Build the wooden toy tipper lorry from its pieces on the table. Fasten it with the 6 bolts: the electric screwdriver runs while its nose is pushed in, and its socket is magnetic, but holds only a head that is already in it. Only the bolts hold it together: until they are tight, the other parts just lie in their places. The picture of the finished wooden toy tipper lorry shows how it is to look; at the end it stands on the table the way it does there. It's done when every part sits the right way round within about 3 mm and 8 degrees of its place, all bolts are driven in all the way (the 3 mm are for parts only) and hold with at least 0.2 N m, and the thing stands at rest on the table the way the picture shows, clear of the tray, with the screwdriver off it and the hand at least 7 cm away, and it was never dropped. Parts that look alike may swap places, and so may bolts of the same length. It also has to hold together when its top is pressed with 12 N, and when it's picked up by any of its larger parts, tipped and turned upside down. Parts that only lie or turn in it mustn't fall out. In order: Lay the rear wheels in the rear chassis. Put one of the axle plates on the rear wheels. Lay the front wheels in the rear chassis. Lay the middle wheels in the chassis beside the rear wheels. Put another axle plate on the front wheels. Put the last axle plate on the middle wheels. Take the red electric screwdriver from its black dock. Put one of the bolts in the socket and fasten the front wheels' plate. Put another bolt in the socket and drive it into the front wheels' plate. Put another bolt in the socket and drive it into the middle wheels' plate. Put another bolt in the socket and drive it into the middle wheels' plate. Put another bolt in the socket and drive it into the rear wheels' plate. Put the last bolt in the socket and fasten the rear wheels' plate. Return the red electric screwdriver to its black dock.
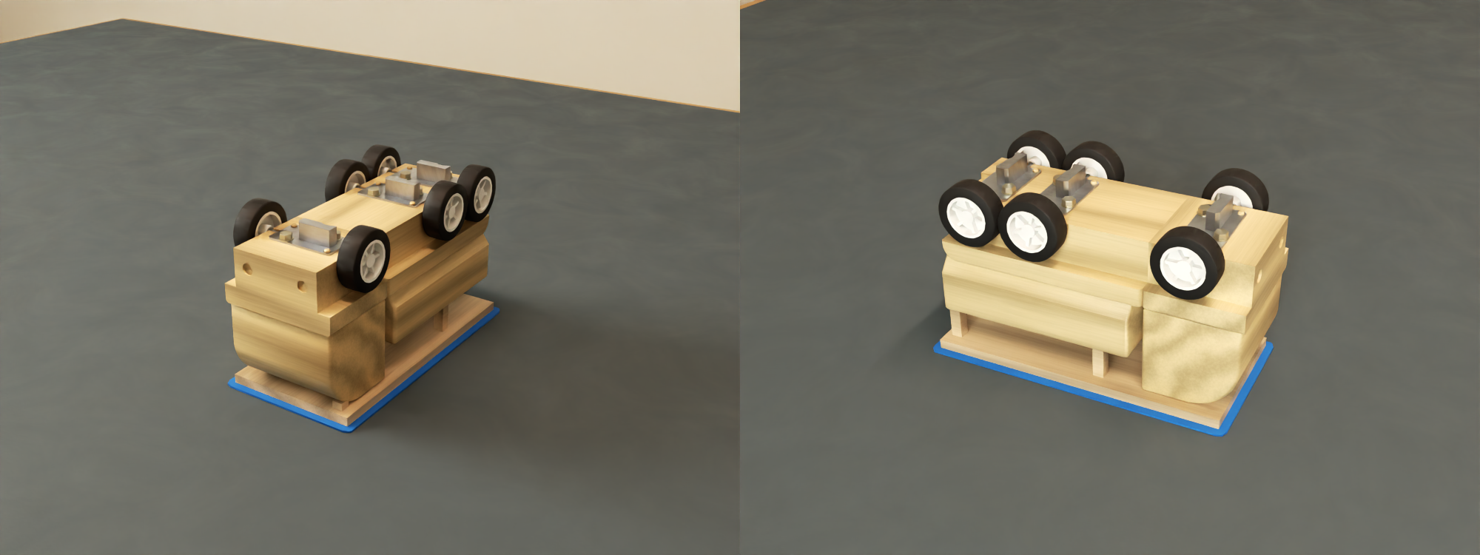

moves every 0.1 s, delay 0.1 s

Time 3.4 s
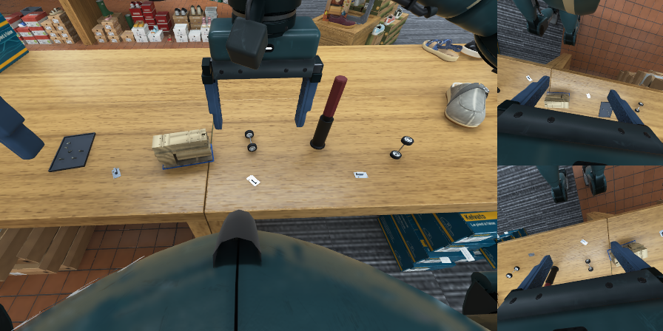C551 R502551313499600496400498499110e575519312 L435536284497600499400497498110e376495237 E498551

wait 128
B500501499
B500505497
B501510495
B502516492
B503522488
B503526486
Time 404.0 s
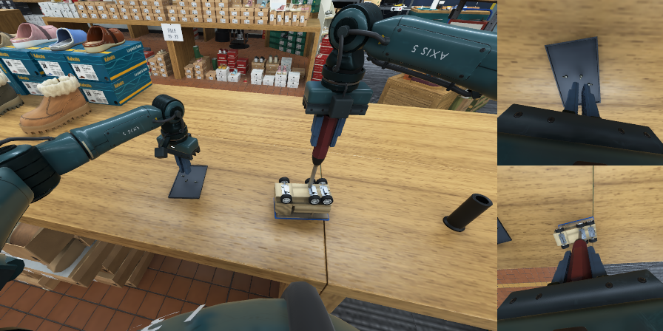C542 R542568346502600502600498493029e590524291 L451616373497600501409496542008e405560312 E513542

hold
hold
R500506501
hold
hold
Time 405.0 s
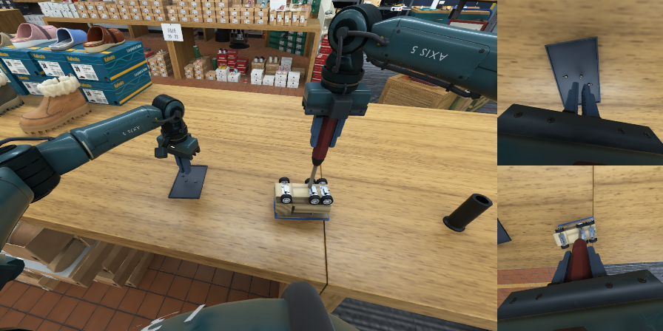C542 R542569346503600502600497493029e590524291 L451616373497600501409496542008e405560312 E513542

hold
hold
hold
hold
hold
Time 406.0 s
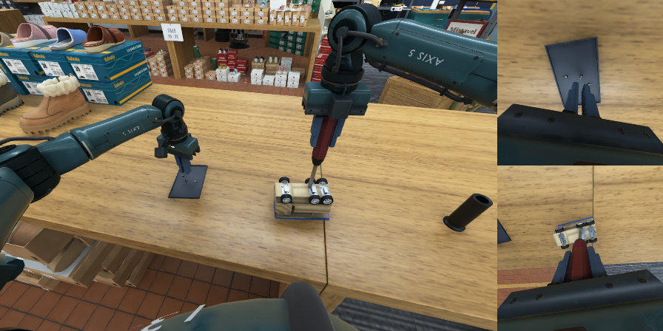C542 R542569346503600502600497493029e590527291 L451616373497600501409496542008e405560312 E513542

hold
hold
hold
hold
hold
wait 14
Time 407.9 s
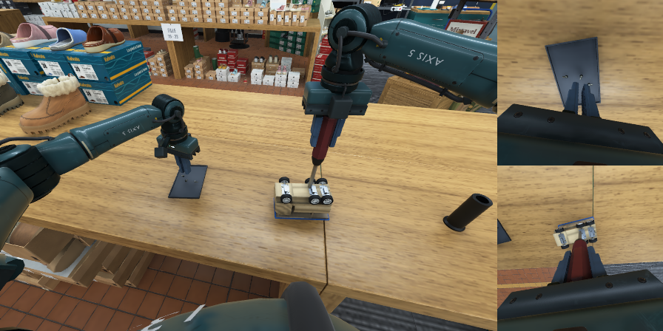C542 R542569346503600502600497493029e590527291 L451616373497600501409496542008e405560312 E513542

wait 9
R501505500 L500503501
R501503500 L501507501
R501501500 L501511501500501500500
R500498500 L501513501
R500492501 L501514500
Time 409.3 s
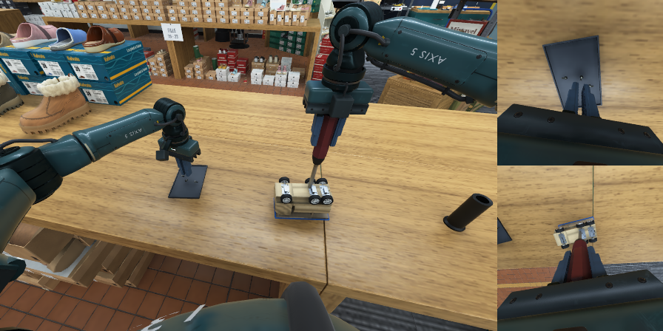C542 R542568346502600502600498493029e590527291 L451619373497600501409496542008e406561312 E513542

R500487500 L501514500
R499480498501497500500 L500510500500501500500
R496480495500492500500 L500506499
R493483490500485500500 L500503500
R490486485500478500500 L500502500500500500492
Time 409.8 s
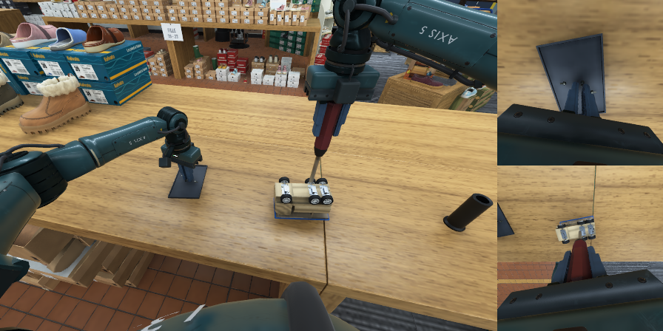C542 R541560344502600502600498502029e589524291 L451624373497600501410497543008e407563312 E513542

R488491480500472500500e503487495
R486495477500468500500
R485498476500468500500
R485500477500469500500
R485501477499469500500
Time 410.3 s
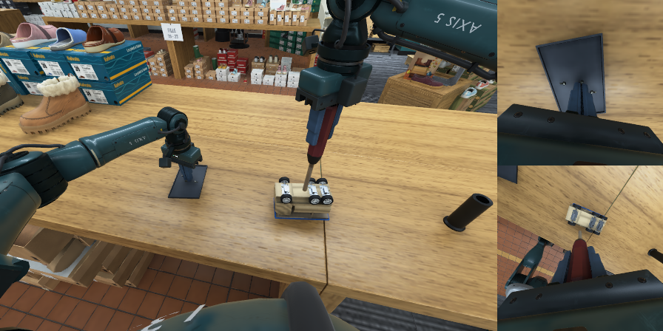C542 R533557333500600504583498555029e591520289 L451624373497600501410496543002e407563312 E513542

R486502477499468500500
R488503480500471500500
R490503484500476500500
R493503489500483500500
R495502493500489500500
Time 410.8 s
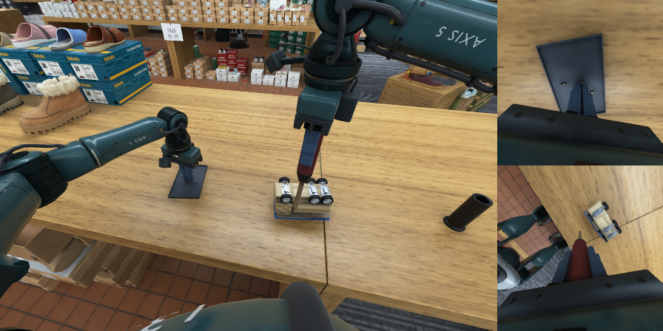C542 R526559323499600503544498590029e591522289 L451624373497600501410496543002e407563312 E513542

hold
R499500499499499500500
hold
R500499500500500500500
hold
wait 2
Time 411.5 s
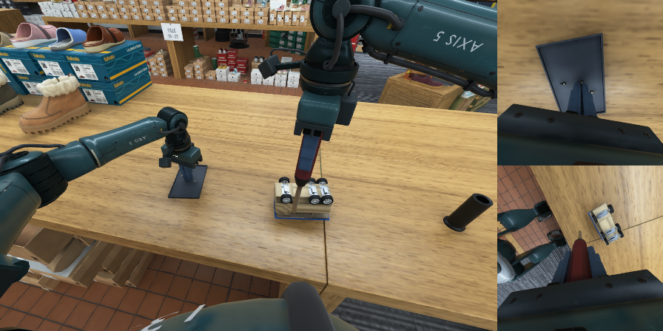C542 R525559322498600503538498593029e591523290 L451624373497600501410496543002e407563312 E513542

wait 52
L500501500
L500498500
L500493500500499500500
L503485498499498499500
L507478494496496498500
L515477487491490496500
L524479480486484493500
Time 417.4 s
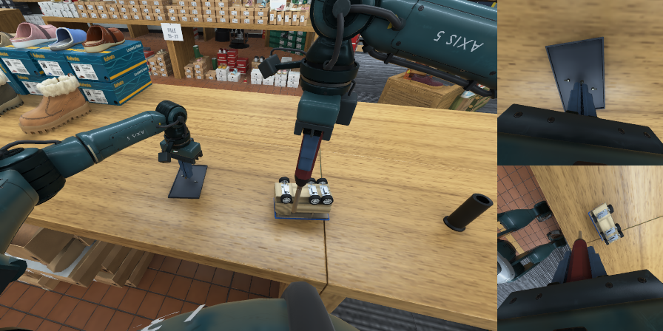C542 R525559322498600503538498593029e591522290 L452618372498600498408499540002e406561312 E513542

L531483473481479491500
L537487468478476489500
L541490466477474488500
L542492466476473488500
L543492466476473488500e497514492
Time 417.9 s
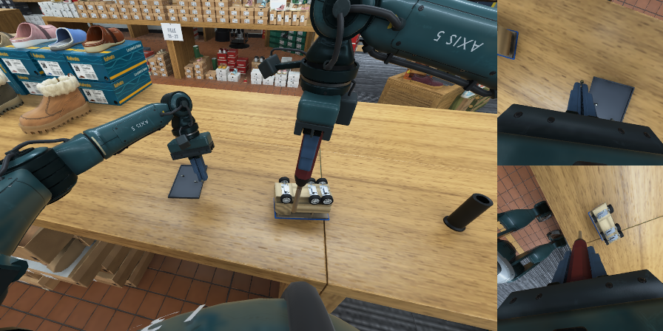C542 R525559322498600503538498593029e591522290 L470609358523592468403523496002e410564314 E513542

L542492466476473488500
L540492469477474488500
L538493472478475488500
L539493473478474488500
L540494473477473488500
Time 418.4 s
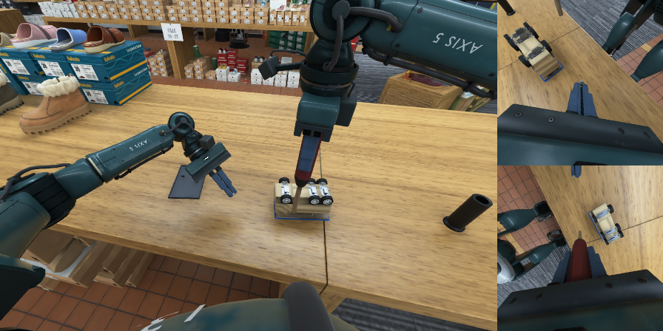C542 R525560322498600502538498593029e591523290 L492606341561564453425527440002e407574307 E513542

L540496473477474488500
L540498474479475488500
L538498478483479490500
L535499482487484493500
L530499487493491496500
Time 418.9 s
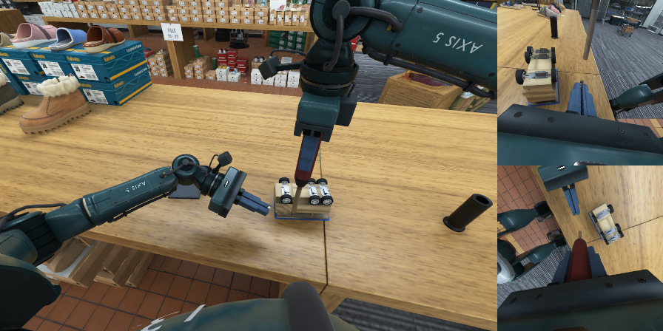C542 R525560322498600502538498593029e591523290 L512604327590531469465506406002e403586296 E513542

L524498492497496498500
L516499495
L508500497
L503500498
hold
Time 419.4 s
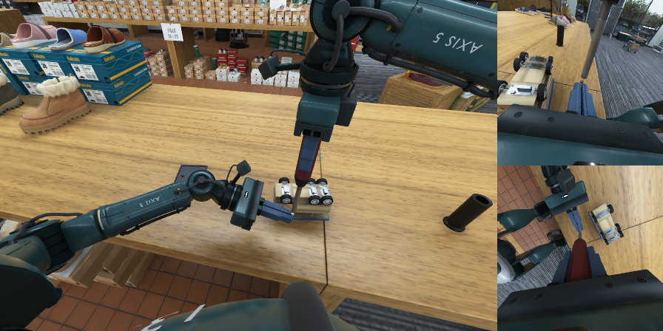C542 R525560322498600503538498593029e591523290 L523604323593526475474501403002e407589295 E513542

hold
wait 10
R500500500
R500501500
R501502499
R502503499
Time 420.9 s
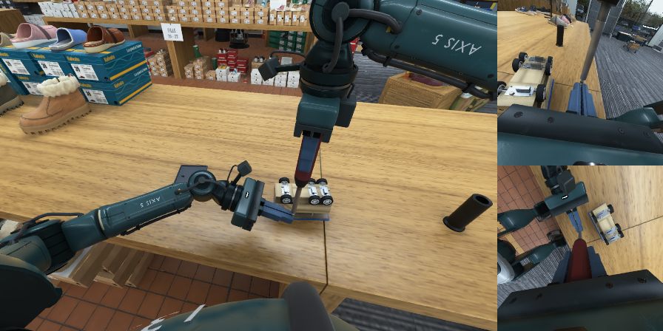C542 R525560322498600502538498593029e591523290 L524604322593526475474501403002e407589296 E513542

R501503500
R500503500
R500502500
hold
R501500501
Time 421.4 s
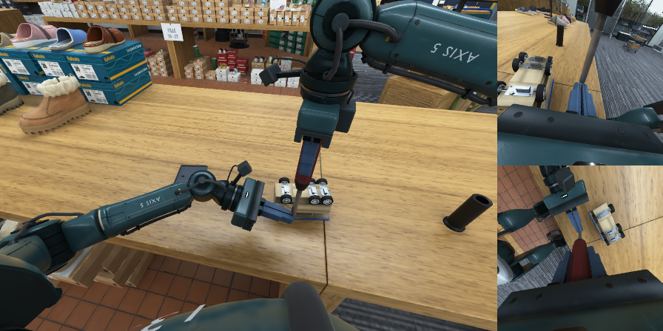C542 R526562322498600503538498593029e592524290 L524604322593526475474501403002e407589296 E513542

hold
R499499501
R498499500
R499499499
R500499498
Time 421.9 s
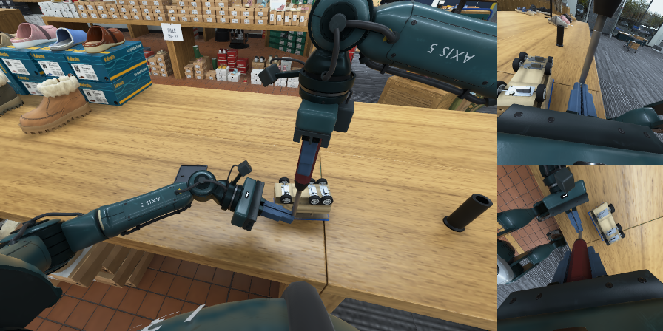C542 R526562322499600502538498593029e591524290 L524604322593526475474501403002e407589296 E513542

R501499498 L500499500
R502499499
R502499500
R502500501
hold
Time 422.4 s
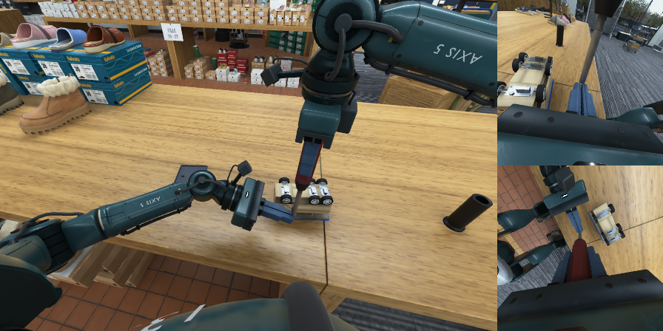C542 R526562322498600503538498593029e592524289 L524604322593526475474501403002e407589296 E513542

R499499500
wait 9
R500498500
hold
hold
hold
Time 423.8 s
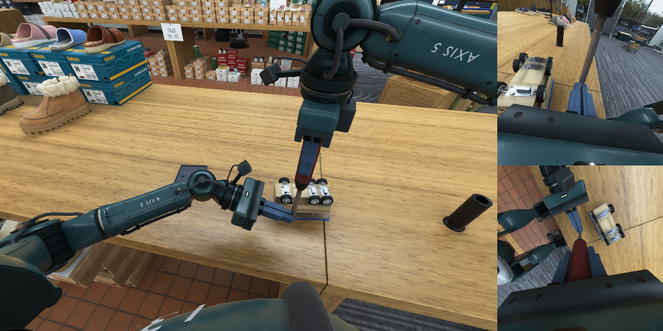C542 R526562322498600503538498593029e592524290 L524604322593526475474501403002e407589296 E513542

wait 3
L500501500500500500514
L500501500500500500508
hold
hold
R500498499 L498500500
R500495499 L492501501
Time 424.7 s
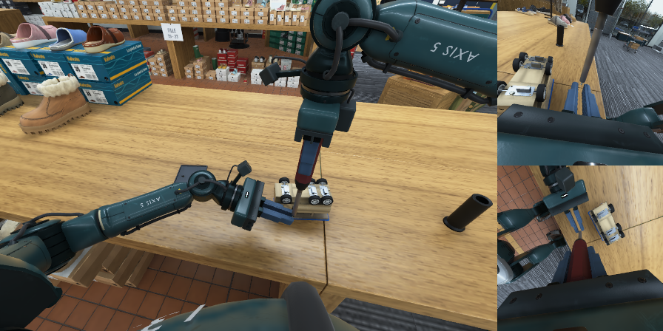C542 R526562322498600502538498593029e591524290 L524604323593526475474501403009e407589296 E513542

R500492500e500493498 L488502502
R500491501 L492502501
R500492500e500490497
hold
hold
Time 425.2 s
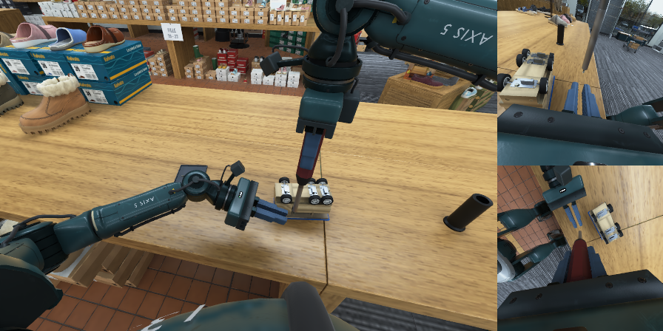C542 R526558322498600503538498593029e591520289 L520605323593526475474501403009e405589294 E513542

hold
hold
R500499500
hold
hold
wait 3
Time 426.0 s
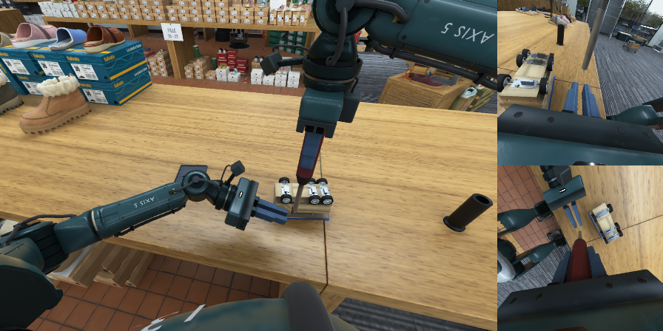C542 R526558322498600503538498593029e591520289 L520605323593526475474501403009e405589294 E513542

hold
hold
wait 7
R500498500 L498500500
R500496501500501500500 L495500501
R501494502500504500500 L490500503498499501500e493493500
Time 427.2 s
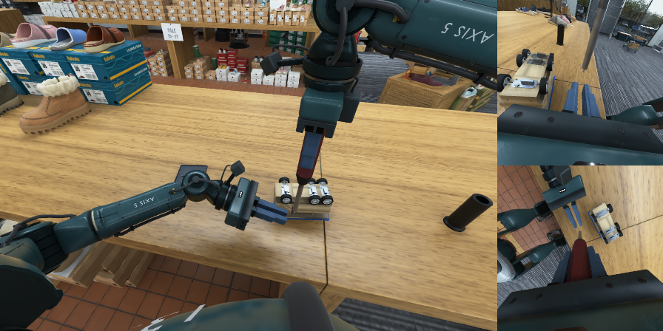C542 R526558322498600502538498593029e591520289 L520605323593526475474501403009e405589294 E513542

R504494505500509500500 L486500506495498503500
R508495509500516500500 L482499509490497507503
R513497513500523500500 L479499513483494511503
R516498516500528500500 L477498517478492514496
R516500517500530500500 L478497518475490516500
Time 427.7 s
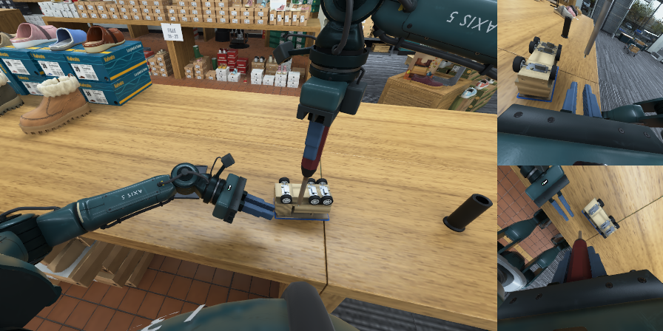C542 R530556326499600503559498581029e592518288 L511605327592531476480483403012e399583295 E513542

R516502518501531500500 L479497517474488517500
R517503518501532500500 L479498517473485518500
R518503518500533500500 L479498518473483519500
R517502518500531500500 L479498519474481519500
R515503517500528500500 L479498518475480518500
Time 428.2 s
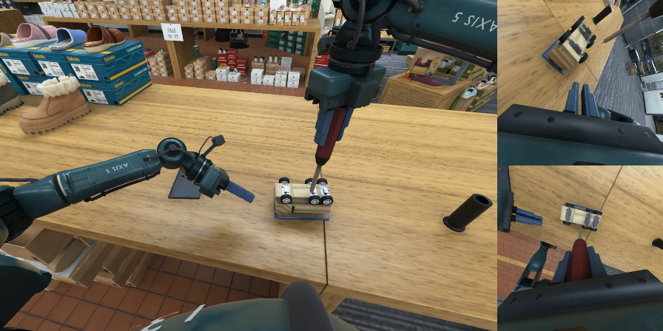C542 R539557335501600503595498532029e594518287 L499604337584549478517437424007e395570300 E513542

R512506513500523500500 L479500517476479517500
R509510509500517500500 L480501516478478516500
R505512505500510500500 L480501516479476516500
R502510503 L480501516479475516500
R500506501 L481501515481475515500
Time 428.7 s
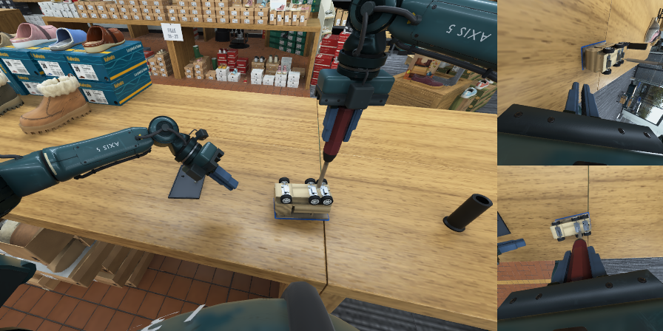C542 R545562340502600502600498494029e595520287 L487603345573567485562426473007e394561303 E513542

R500503500500500500500 L482502515482474514500
L480502516482472514500
L480502516483471513500
L482502515485471512500
R499499500 L482503515486470512500
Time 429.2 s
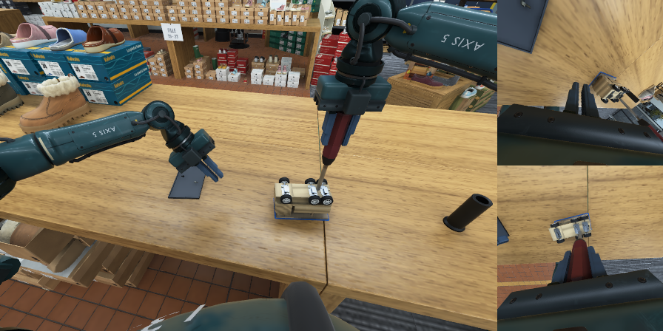C542 R546564341502600502600498493029e595521287 L476604353558581493577447534007e394555306 E513542

L482504516486469512500
L482505516487468512500
L481505515488467511500
L481505514489467510500e504491504
L482504514490468509500
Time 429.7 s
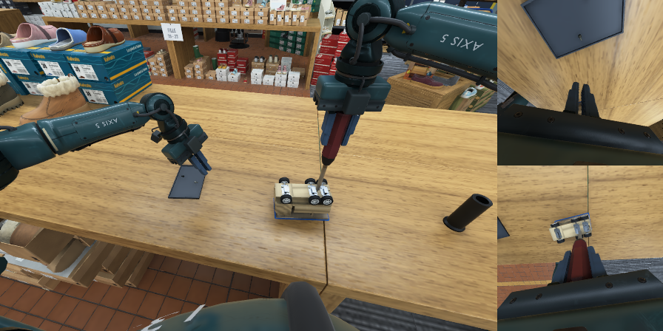C542 R545564341502600502600498493029e595521287 L467605361541591501549478584007e396551308 E513542

L485507512492471508500
L487512510494475507500
L490513508495481506500
L495515504497489504500
L498515502499495502500
